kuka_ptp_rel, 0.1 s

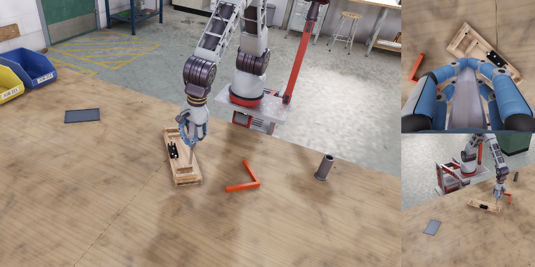R joints 3 28 102 -2 50 98, 844 -35 160, -2 -3 -100, -18 -98 3, 0, tips 20 -6 143, 18 4 146, -18 2 145, -18 -7 146. Torso joints 352. Base. Camera 1562 265 764, -75 -28 -59, -42 91 9

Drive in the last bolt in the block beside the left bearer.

; hold
